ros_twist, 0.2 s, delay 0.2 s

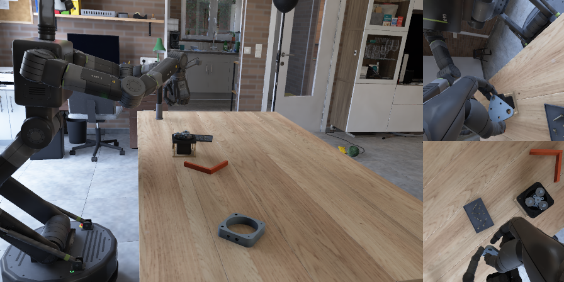R 583 95 209, -2 80 -61, 27 -58 -77, 11, tips 15 29 125, 15 66 125, 6 43 74, -10 40 66, -21 39 59. L 557 112 193, 36 -53 -77, 88 46 9, 53, tips 15 -12 124, 25 -81 126, 6 -78 125, -10 -43 56, -22 -42 51. Base. Camera 368 -1547 536, 21 93 -31, 98 -20 5

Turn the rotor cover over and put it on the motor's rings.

right_twist: {linear: {x: -0.001, y: -0.037, z: 0.026}, angular: {x: 0.00, y: 0.00, z: 0.00}}
right_gripper: {position: 0.011}
right_thumb: {thumb_x: 0.000, thumb_y: 0.000, thumb_z: 0.000}
right_index: {index_x: 0.000, index_y: 0.000, index_z: 0.000}
right_middle: {middle_x: 0.000, middle_y: 0.000, middle_z: 0.000}
right_ring: {ring_x: 0.000, ring_y: 0.000, ring_z: 0.000}
right_little: {little_x: 0.000, little_y: 0.000, little_z: 0.000}
left_twist: {linear: {x: 0.000, y: 0.000, z: 0.000}, angular: {x: 0.00, y: 0.00, z: 0.00}}
left_gripper: {position: 0.038}
left_thumb: {thumb_x: 0.000, thumb_y: 0.000, thumb_z: 0.000}
left_index: {index_x: 0.000, index_y: 0.000, index_z: 0.000}
left_middle: {middle_x: 0.000, middle_y: 0.000, middle_z: 0.000}
left_ring: {ring_x: 0.000, ring_y: 0.000, ring_z: 0.000}
left_little: {little_x: 0.000, little_y: 0.000, little_z: 0.000}
cmd_vel: {linear: {x: 0.000, y: 0.000}, angular: {z: 0.00}}
